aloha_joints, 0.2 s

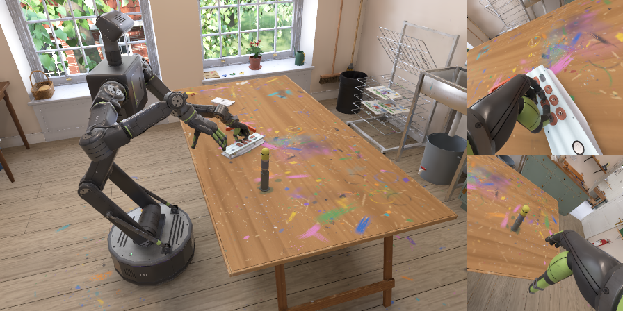R joints 52 82 -37 118 -107 75 -146, 444 -378 321, 0 0 -100, 100 0 0, 96, tips 15 -12 123, 21 106 124, 4 106 125, -13 107 122, -28 104 102. L joints 32 8 -35 77 -5 -78 74, 585 118 37, 9 -19 -98, -79 -61 4, 4, tips 18 -32 107, 19 -58 107, 7 -45 65, -10 -42 57, -22 -41 52. Torso joints 458. Base. Camera 551 -1463 980, -1 84 -55, 100 -1 -3
[0.559, 0.136, -0.603, 1.346, -0.089, -1.360, 1.297, 0.05, 0.018, -0.032, 0.107, 0.019, -0.058, 0.107, 0.007, -0.045, 0.065, -0.010, -0.042, 0.057, -0.022, -0.041, 0.052, 0.911, 1.431, -0.639, 2.062, -1.874, 1.315, -2.548, 1.00, 0.015, -0.012, 0.123, 0.021, 0.106, 0.124, 0.004, 0.106, 0.125, -0.013, 0.107, 0.122, -0.028, 0.104, 0.102, 0.458, 0.000, 0.000, 0.000]

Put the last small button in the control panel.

[0.559, 0.136, -0.603, 1.341, -0.089, -1.359, 1.297, 0.00, 0.018, -0.040, 0.102, 0.020, -0.050, 0.103, 0.007, -0.045, 0.064, -0.010, -0.043, 0.057, -0.021, -0.042, 0.052, 0.912, 1.430, -0.639, 2.061, -1.874, 1.316, -2.548, 1.00, 0.015, -0.012, 0.123, 0.021, 0.106, 0.124, 0.004, 0.106, 0.125, -0.013, 0.107, 0.122, -0.028, 0.104, 0.102, 0.457, 0.000, 0.000, 0.000]
